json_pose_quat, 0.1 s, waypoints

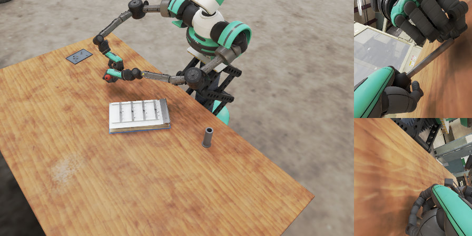R 512 -303 6, 29 29 -91, -71 70 0, 0, tips 19 39 106, 19 52 108, 7 44 64, -10 42 57, -21 41 52. L 632 -237 27, 64 -25 -73, -21 86 -47, 0, tips 35 -63 103, 20 -37 68, 5 -36 69, -9 -32 64, -22 -30 62. Base. Camera 1183 938 1115, -48 -48 -74, -75 66 6
{"right": {"position": [0.512, -0.303, 0.006], "rotation": [0.191, -0.377, 0.903, 0.078], "gripper": 0.000, "thumb": [0.019, 0.039, 0.106], "index": [0.019, 0.052, 0.108], "middle": [0.007, 0.044, 0.064], "ring": [-0.010, 0.042, 0.057], "little": [-0.021, 0.041, 0.052]}, "left": {"position": [0.632, -0.237, 0.027], "rotation": [0.309, -0.183, 0.912, -0.197], "gripper": 0.000, "thumb": [0.035, -0.063, 0.103], "index": [0.020, -0.037, 0.068], "middle": [0.005, -0.036, 0.069], "ring": [-0.009, -0.032, 0.064], "little": [-0.022, -0.030, 0.062]}, "base": [0.000, 0.000, 0.000]}

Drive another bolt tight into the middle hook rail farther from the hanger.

{"right": {"position": [0.513, -0.302, 0.008], "rotation": [0.192, -0.377, 0.903, 0.078], "thumb": [0.018, 0.044, 0.104], "index": [0.020, 0.047, 0.105], "middle": [0.007, 0.045, 0.063], "ring": [-0.010, 0.042, 0.056]}, "left": {"position": [0.629, -0.240, 0.025], "rotation": [0.310, -0.181, 0.913, -0.194], "thumb": [0.035, -0.065, 0.102], "index": [0.021, -0.046, 0.056], "middle": [0.005, -0.045, 0.057], "ring": [-0.010, -0.041, 0.055], "little": [-0.022, -0.039, 0.047]}, "base": [0.000, 0.000, -0.001]}
